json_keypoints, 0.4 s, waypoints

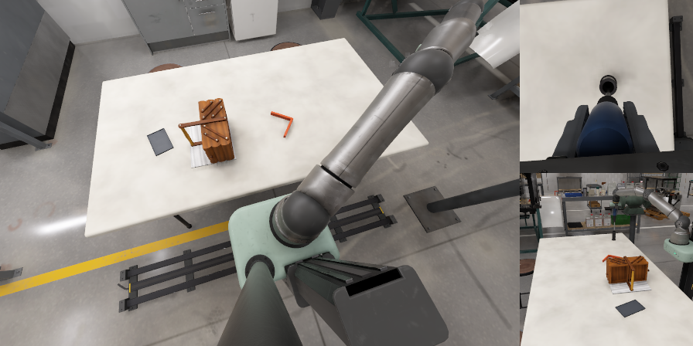R 415 -640 293, 0 -23 -97, -100 0 0, 34. Base. Camera -10 133 780, 39 -11 -91, -28 -96 0
{"arm": {"points": [415.3, -612.2, 409.4, 442.1, -639.9, 292.5, 387.9, -639.8, 292.7]}, "base": [0.0, 0.0, 0.000]}

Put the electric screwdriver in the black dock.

{"arm": {"points": [414.5, -620.6, 406.2, 436.3, -648.4, 289.4, 392.1, -648.3, 289.5]}, "base": [0.0, 0.1, 0.000]}
